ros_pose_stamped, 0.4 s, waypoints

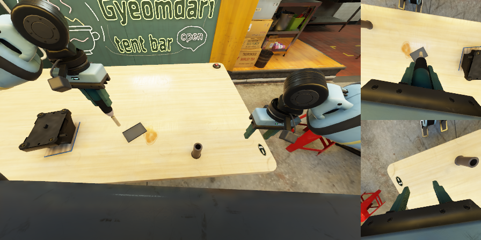R 401 -268 197, 0 0 -100, 1 100 0, 60. L 449 272 300, 2 0 -100, 0 100 0, 31. Base. Camera 171 2 580, 60 2 -80, 4 -100 0
right_pose: {position: {x: 0.4014, y: -0.2677, z: 0.1973}, orientation: {x: -0.004, y: -1.000, z: 0.000, w: 0.001}}
right_gripper: {position: 0.0596}
left_pose: {position: {x: 0.4490, y: 0.2719, z: 0.2995}, orientation: {x: -0.001, y: 1.000, z: 0.000, w: 0.008}}
left_gripper: {position: 0.0314}
base: {forward: 0.0000, left: 0.0000, turn_left: 0.000}

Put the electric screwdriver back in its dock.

right_pose: {position: {x: 0.4014, y: -0.2669, z: 0.1973}, orientation: {x: -0.004, y: -1.000, z: 0.001, w: 0.001}}
left_pose: {position: {x: 0.4489, y: 0.2725, z: 0.3003}, orientation: {x: -0.001, y: 1.000, z: -0.001, w: 0.007}}
left_gripper: {position: 0.0000}
base: {forward: 0.0000, left: -0.0162, turn_left: -0.001}
